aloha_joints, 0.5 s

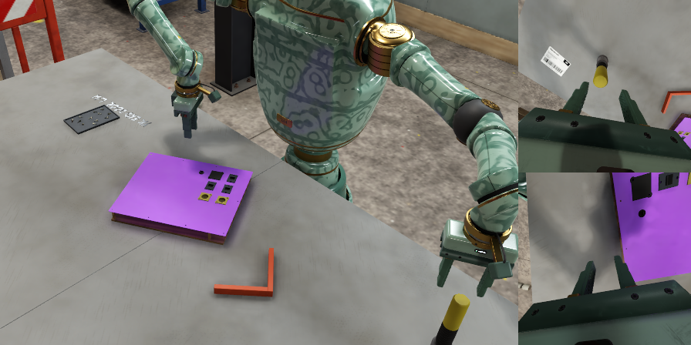R joints 113 40 -129 130 -120 70 -51, 354 -176 106, -1 1 -100, 86 52 0, 35. L joints 87 72 -59 49 121 -129 50, 440 675 255, 0 -1 -100, 48 -88 1, 56. Torso joints 300. Base. Camera 1137 834 972, -57 -53 -63, -71 71 4
[1.517, 1.254, -1.025, 0.861, 2.108, -2.254, 0.867, 0.51, 1.971, 0.694, -2.258, 2.272, -2.102, 1.220, -0.886, 0.32, 0.300, 0.000, 0.000, 0.000]

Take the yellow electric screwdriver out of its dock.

[1.534, 1.234, -1.018, 0.803, 2.063, -2.244, 0.845, 0.51, 1.971, 0.694, -2.258, 2.273, -2.103, 1.220, -0.885, 0.32, 0.300, 0.000, 0.000, 0.000]
